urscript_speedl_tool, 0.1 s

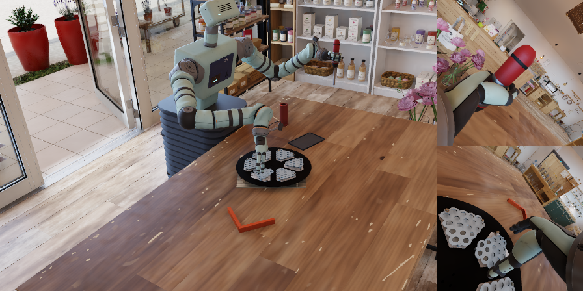R 111 930 1516, 0 100 -2, -20 -2 -98, 81, tips 13 -11 103, 18 87 105, 3 89 105. L 512 705 2065, -12 -2 -99, -99 -9 12, 0, tips 29 -53 86, 17 -30 58, 4 -30 57. Base. Camera 1007, -3 48 88, 100 7 0

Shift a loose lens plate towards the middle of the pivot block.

speedl(in_tool([0.006, -0.004, 0.017, 0.00, 0.00, 0.00]), a=5) # right
rq_move(0) # right
set_thumb([-0.001, 0.021, 0.010]) # right
set_index([0.000, -0.024, 0.008]) # right
set_middle([0.000, -0.022, 0.000]) # right
speedl(in_tool([0.000, 0.000, 0.000, 0.00, 0.00, 0.00]), a=5) # left
rq_move(255) # left
set_thumb([0.000, 0.000, 0.000]) # left
set_index([0.000, 0.000, 0.000]) # left
set_middle([0.000, 0.000, 0.000]) # left
set_base([0.000, 0.000, 0.00])
